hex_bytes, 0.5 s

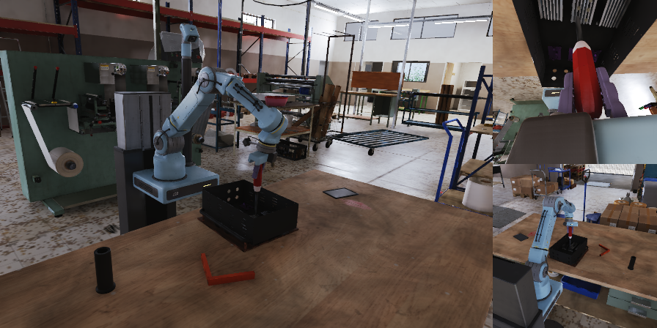R 62 347 1092, -18 98 11, -51 0 -86, 27. Base. Camera 559, 1 28 96, 100 -4 0

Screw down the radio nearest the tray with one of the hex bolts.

80A6FB774800800800FF1800800800
